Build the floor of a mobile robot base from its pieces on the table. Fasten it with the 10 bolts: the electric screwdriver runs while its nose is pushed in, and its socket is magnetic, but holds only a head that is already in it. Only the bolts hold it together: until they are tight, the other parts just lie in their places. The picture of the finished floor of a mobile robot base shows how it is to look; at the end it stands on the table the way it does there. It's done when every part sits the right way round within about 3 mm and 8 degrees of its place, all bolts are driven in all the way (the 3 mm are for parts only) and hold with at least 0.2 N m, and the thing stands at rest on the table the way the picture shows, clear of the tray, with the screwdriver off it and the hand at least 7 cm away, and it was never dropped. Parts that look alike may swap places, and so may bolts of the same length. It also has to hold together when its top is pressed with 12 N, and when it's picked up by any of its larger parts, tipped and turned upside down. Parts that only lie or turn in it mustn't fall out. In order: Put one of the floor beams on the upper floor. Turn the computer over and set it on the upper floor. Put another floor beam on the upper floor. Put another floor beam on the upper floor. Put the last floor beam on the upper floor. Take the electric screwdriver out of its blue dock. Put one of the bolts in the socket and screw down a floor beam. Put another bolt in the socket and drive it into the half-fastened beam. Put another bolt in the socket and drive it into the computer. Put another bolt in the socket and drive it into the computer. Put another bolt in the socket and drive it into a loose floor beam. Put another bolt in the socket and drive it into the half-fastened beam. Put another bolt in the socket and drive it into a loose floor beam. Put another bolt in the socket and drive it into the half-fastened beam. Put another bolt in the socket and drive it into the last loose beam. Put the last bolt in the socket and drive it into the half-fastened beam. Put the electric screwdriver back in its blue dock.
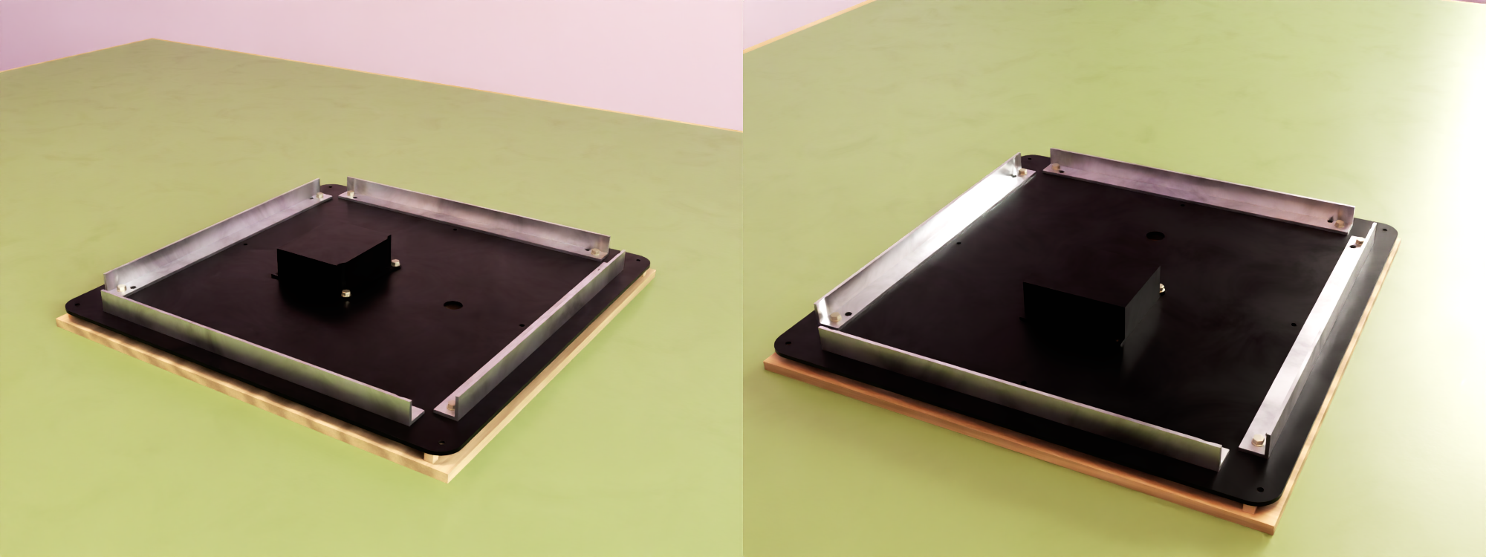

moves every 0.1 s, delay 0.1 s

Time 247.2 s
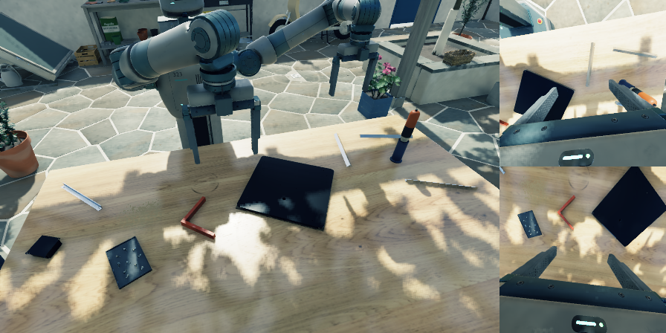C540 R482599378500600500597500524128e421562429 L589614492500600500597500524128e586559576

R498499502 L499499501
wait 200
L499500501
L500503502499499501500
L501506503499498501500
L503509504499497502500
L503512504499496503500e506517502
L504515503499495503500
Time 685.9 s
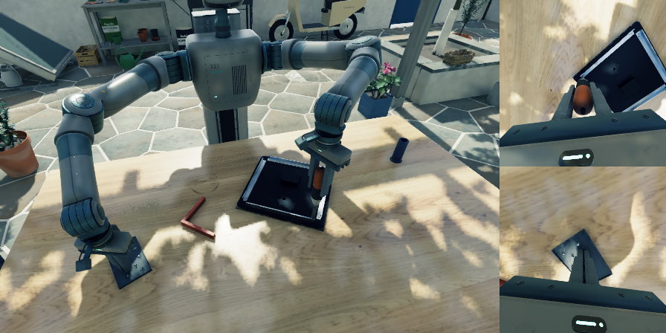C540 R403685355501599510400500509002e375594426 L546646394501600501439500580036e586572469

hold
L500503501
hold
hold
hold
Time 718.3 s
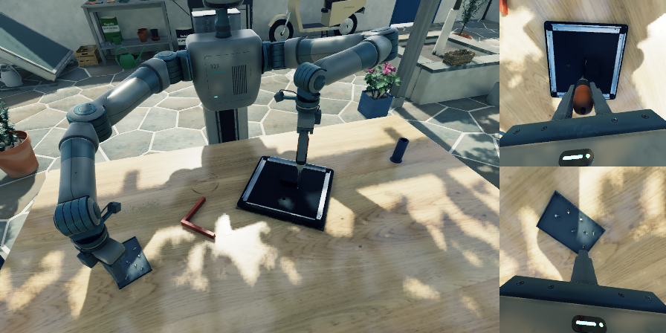C540 R404679344500600500590500456000e378601425 L539641431500600500516500599036e604569485

hold
hold
hold
hold
hold
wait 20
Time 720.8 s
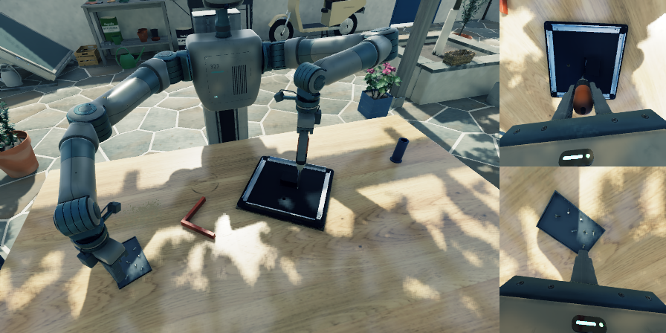C540 R404679344500600500590500456000e378601425 L539641431500600500516500599036e604569485

hold
hold
hold
hold
hold
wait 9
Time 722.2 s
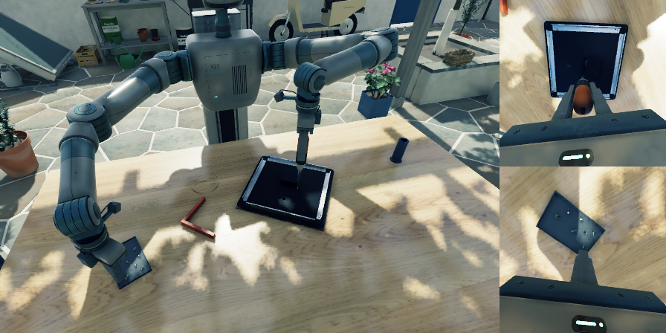C540 R404679344500600500590500456000e378601425 L539641431500600500516500599036e604569485

hold
hold
hold
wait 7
R500499502 L500498502
R501501504 L499499504
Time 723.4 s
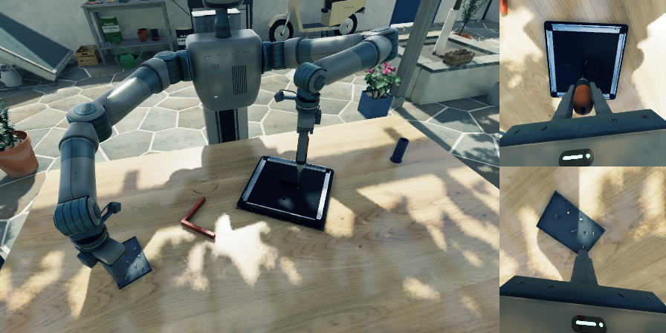C540 R404679344500600500590500457000e378601425 L539641431500600500516500599036e604569485

R502503506 L499500506
R504505509 L499500506
R504507511 L499500505
R504509510 L499500504
R502509508 L499500504
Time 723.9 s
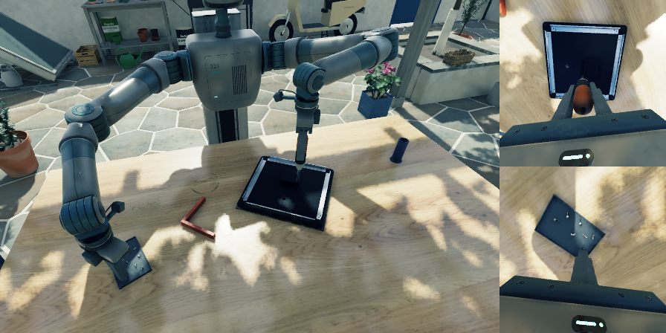C540 R405681347500600500590500456000e375601426 L538642433500600500516500599036e605569486

R501507504 L499500503
R501504503
Re503499499 L500500501
R501500504 L500500501
R502500507 L500501500
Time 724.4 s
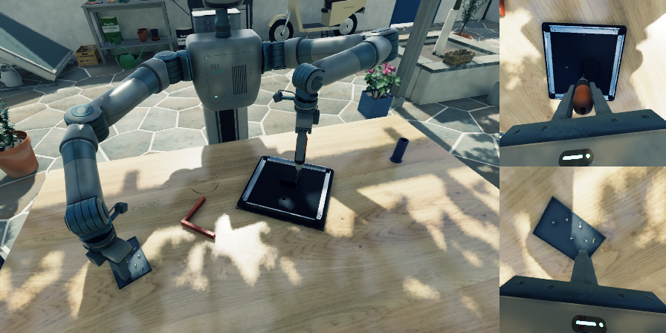C540 R405683348500600500590500457000e374602427 L538643433500600500516500599036e605570486

R502500510
R503500512 L500500501
R502501512
R502501510
R501500508 L500498501
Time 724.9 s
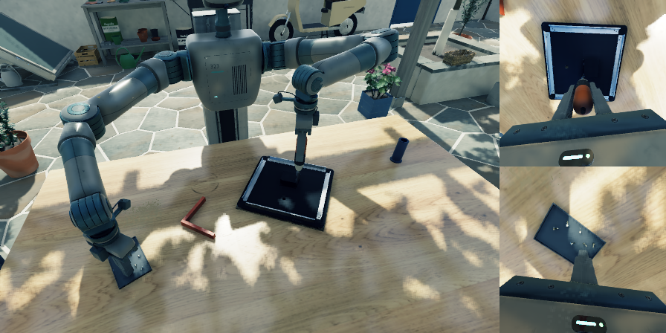C540 R406683351500600500590500457000e370601428 L538644433500600500516500599036e605570486

R500499505
R500497503500501500500
R499494501499501500500
R498491498497500501514
R497488494495500502509
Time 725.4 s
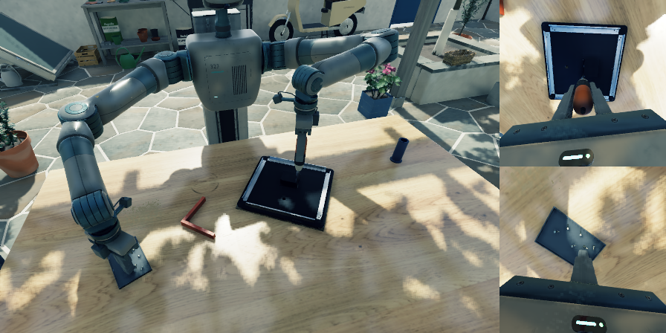C540 R406682352500600499590500456000e369601429 L538644433501600500516500599036e605570485

R496487490493500503500
R496488490493500503500
R496491492494500503500
R497494496
hold
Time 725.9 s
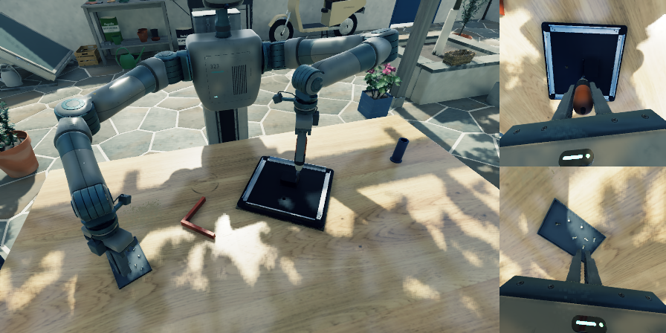C540 R404679348496599491590500456008e367598429 L538644433501600500516500599036e605570485

hold
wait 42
R501500502 L500501501
R501503502500501500503 L500505501
R501507503500502500500 L500506501
R501511503 L500505501
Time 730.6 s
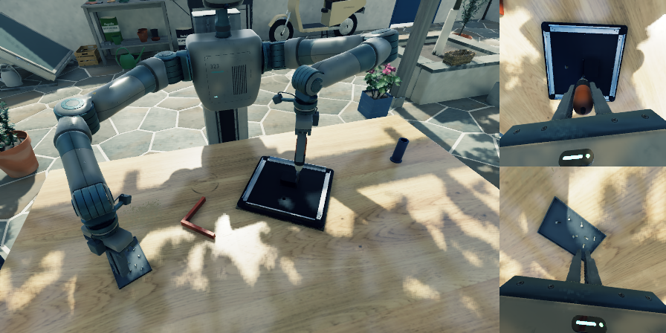C540 R404679348496599490590499456011e367599429 L538644433501600500516500599036e605571485

R501513503500502500500 L501505501
R501512503 Le500502500
R501509502e505503498 L501504501
R501505501
R501502501 L500504502
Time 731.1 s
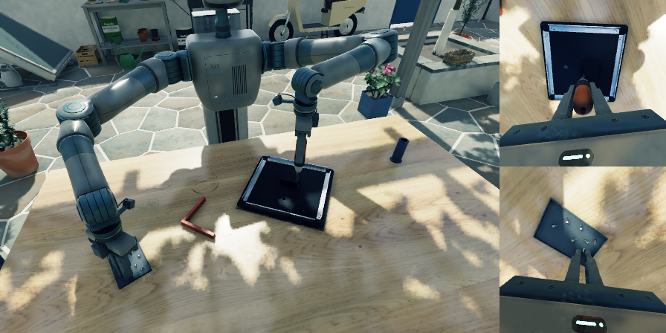C540 R405684349496599491589500454011e368600429 L538645433501600500516500599036e605570485

hold
L501504501
L501504501
hold
hold
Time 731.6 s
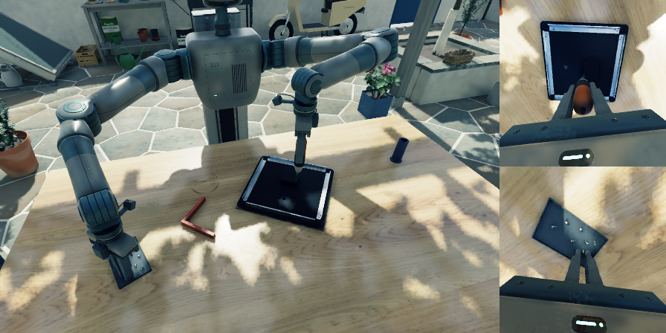C540 R405685349496599491589499454011e368600429 L538645433501600500516500599036e605570485

L500504502
hold
hold
hold
hold
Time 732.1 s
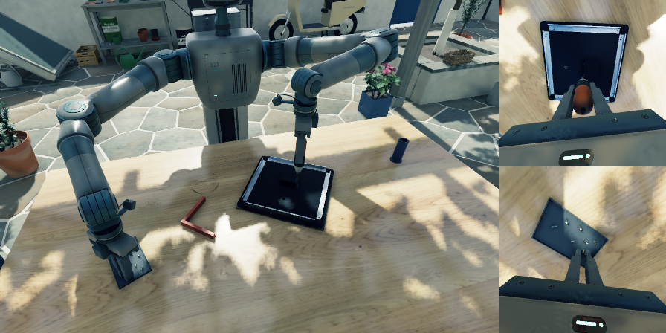C540 R405685349496599491589499454011e368600429 L538646433501600500516500599036e605570485

hold
hold
hold
hold
hold
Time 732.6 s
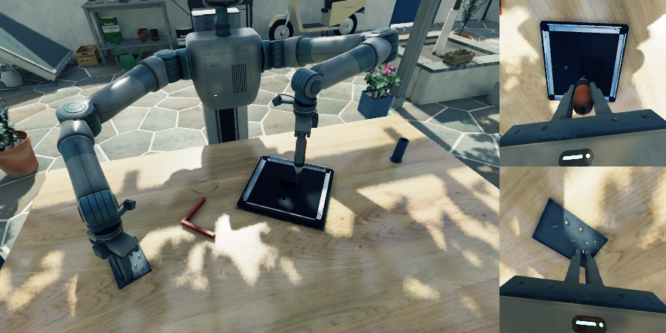C540 R405685349496599491589499454011e368600429 L538646433501600500516500599036e605570485

hold
hold
hold
hold
hold
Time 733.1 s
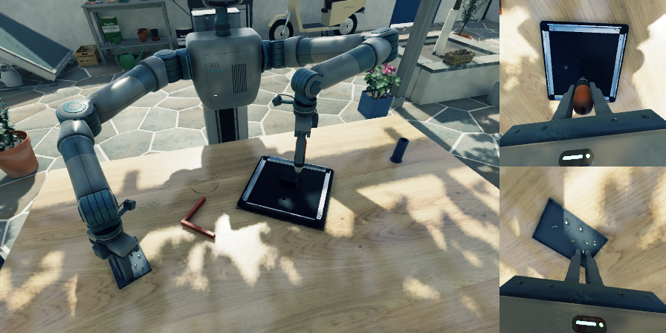C540 R405685349496599491589499454011e368600429 L538646433501600500516500599036e605570485

hold
hold
hold
hold
hold
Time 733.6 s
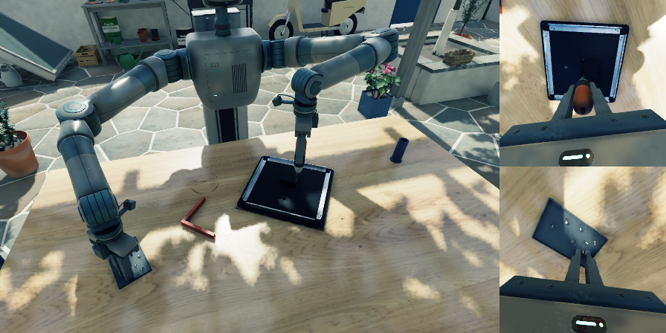C540 R405685349496599491589499454011e368600429 L538646433501600500516500599036e605570485

hold
hold
hold
hold
hold
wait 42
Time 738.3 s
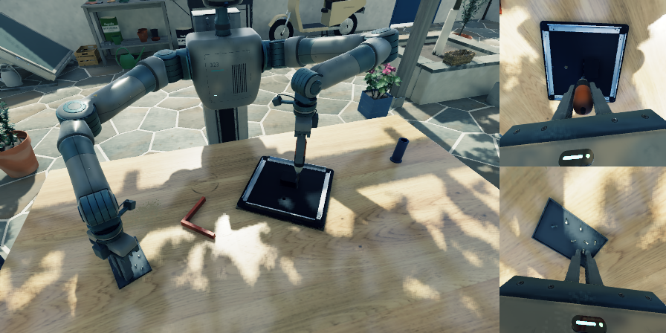C540 R405685349496599491589499454011e368600429 L538646433501600500516500599036e605570485

hold
hold
hold
hold
hold
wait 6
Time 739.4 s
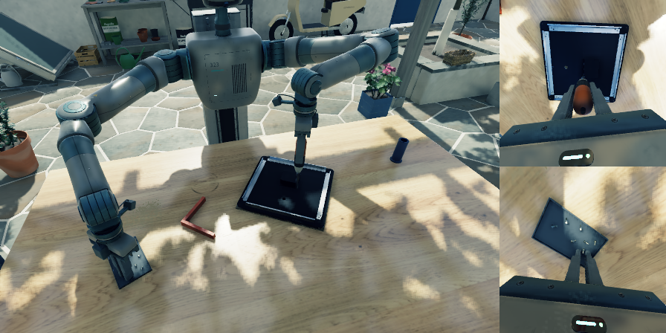C540 R405685349496599491589499454011e368600429 L538646433501600500516500599036e605570485

hold
hold
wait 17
R500498500
hold
R500499500
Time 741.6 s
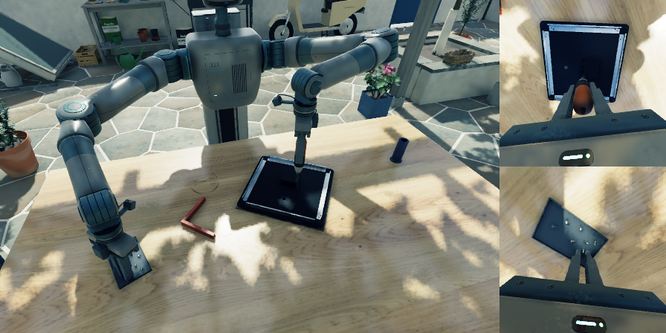C540 R405685349496599491589499454011e368600429 L538646433501600500516500599036e605570485

hold
R500501501
hold
R500500501500500500489
hold
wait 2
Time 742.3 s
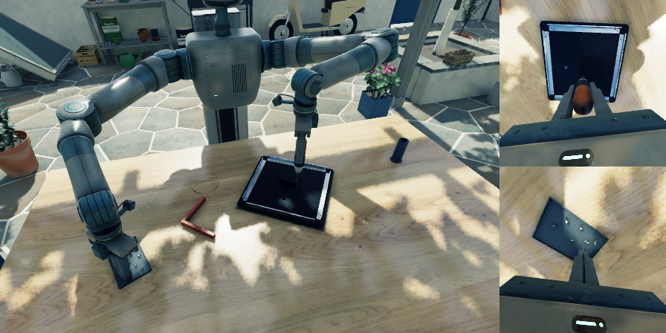C540 R404685349496599491589499454001e368600429 L538646433501600500516500599036e605570485

hold
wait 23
R501498501 L501501501
R501494502 L501500501
R501487502 L501497501
R502479503 L500492502
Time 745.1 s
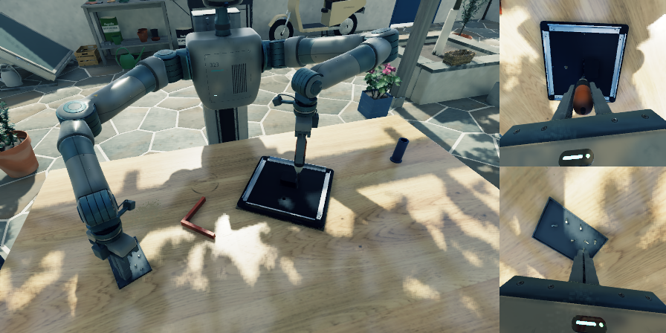C540 R405684349496599491589499454002e368600429 L538646433501600500516500599036e605570485

R507474507502502499500 L500484502
R514473513505504498500 L499475502
R525477524509506495500 L497465502500497500500
R536483533512508493500 L495462501500495500500
R546489541515510490500 L492464501500491500500
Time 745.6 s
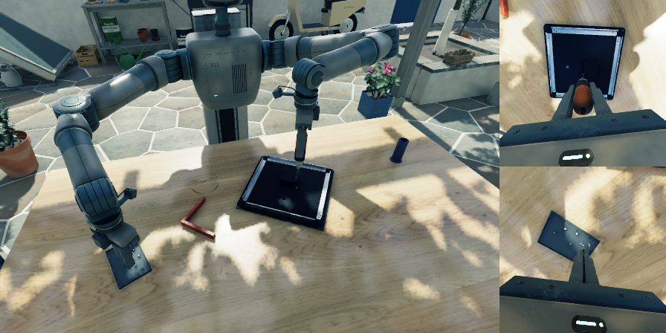C540 R411675355500600498586500449002e368596429 L537636434500600500513500599036e604565486

R553494547516512489500 L490468501500488500500
R557496551517513487500 L487473501500485500500e488481497
R558496553518513486500 L485477503500483500500
R559496552518513485500 L483480503500482500500
R559497551517513485500e501514500 L483482504500482500500
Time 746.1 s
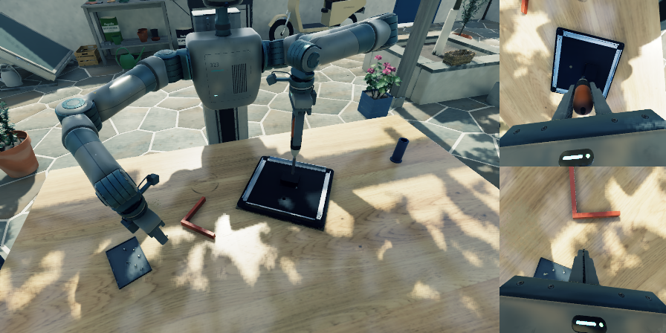C540 R436673377520595522574500433002e369599429 L531625434500600500490500599036e599558485

R560497549516514484500 L483484503499482500500e486486495
R560496548516514483500 L483485503499482500500
R561494548515514482500 L483486502499482500500
R560494548514513482500 L482488502500482500500
R560495548513513481500 L482489502500482500500
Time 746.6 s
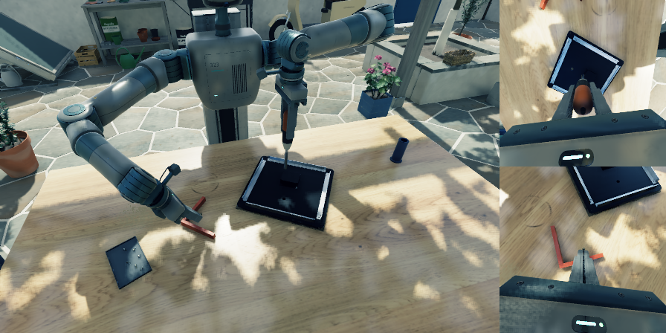C540 R458672395543584534561500421002e367605430 L525620434500600500467500594036e594552483

R560496548513514481500 L482490502500482500500
R560496547512514480500 L483491503500482500500
R560495547512514480500 L483493503500482500500
R559495545511514479500e494532510 L483494502500482500500
R559494543510514479500 L483495502500482500500
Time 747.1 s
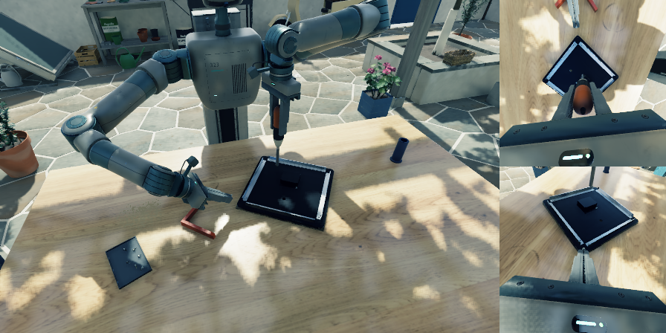C540 R482670414569563536546500411002e363617434 L517618434501600500444500583036e588547481

R558494543509514479500 L483497503500482500500e485490496
R557494543508514479500 L484500504499483500500
R552493540506513480500 L488504504499485500500
R545493535505511482500 L491508505500488500500
R534494526503509486500 L496511505500491500500
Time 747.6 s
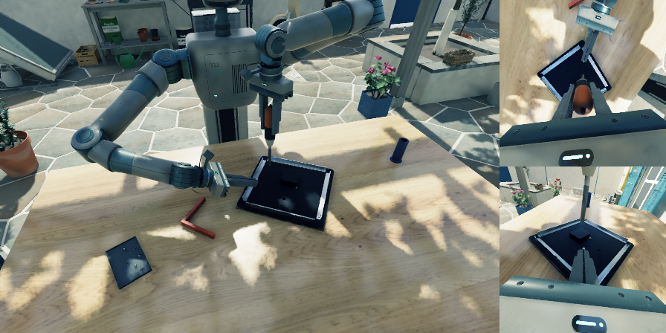C540 R504668431589537527529500404002e364630437 L511619435501600500427500568036e583544480

R524495518502506490500 L500513505
R514496510 L502511504
R507497506501502497500 L501508503
hold
L500501502
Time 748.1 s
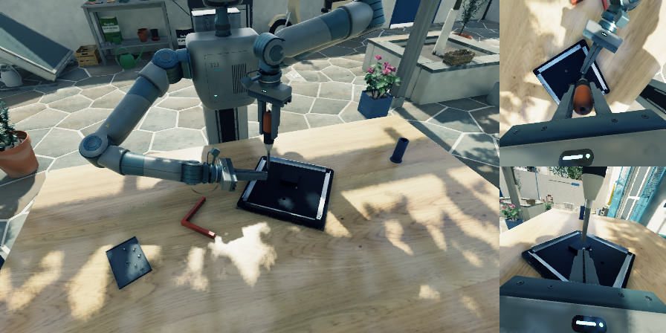C540 R510667435593529523524500403002e365636439 L511624436501600500424500565036e583546479

R500499501
hold
L501498501500499500500
hold
hold
hold
